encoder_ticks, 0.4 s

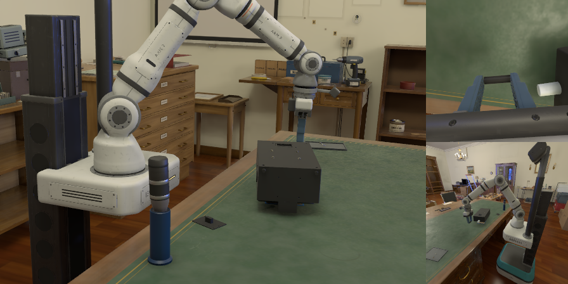R joints -32 29 98 3 55 19, 515 292 112, -4 2 -100, 20 -98 -3, 38. Torso joints 380. Base. Camera 793 -1250 461, -33 91 -24, 94 35 3
1687,2373,3159,2079,2675,2260,38,380,0,0,2048

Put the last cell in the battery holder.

1708,2348,3170,2084,2701,2040,26,380,0,0,2048
